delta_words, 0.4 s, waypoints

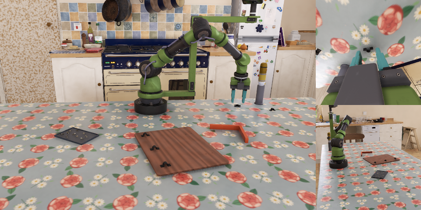R 431 394 1317, 3 99 13, -98 0 21, 44. Camera 433, 0 31 95, 100 -1 0

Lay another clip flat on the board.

R right 2 down 18 away 8 cw 1
